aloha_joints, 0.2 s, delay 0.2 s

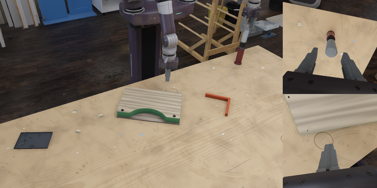R joints 0 42 37 78 0 23 -143, 470 -191 101, 1 0 -100, -61 -79 -1, 0. L joints 29 27 21 94 0 37 -30, 416 385 249, 0 -1 -100, 0 100 -1, 60. Torso joints 784. Base. Camera 1428 -832 899, -70 35 -62, 45 89 -1
[0.508, 0.476, 0.371, 1.647, 0.005, 0.651, -0.516, 0.64, 0.008, 0.741, 0.638, 1.360, 0.009, 0.396, -2.497, 0.00, 0.784, 0.000, 0.000, 0.000]

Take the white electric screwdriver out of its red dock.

[0.518, 0.597, 0.437, 1.607, 0.005, 0.502, -0.527, 0.64, 0.008, 0.741, 0.638, 1.361, 0.009, 0.396, -2.497, 0.00, 0.784, 0.000, 0.000, 0.000]
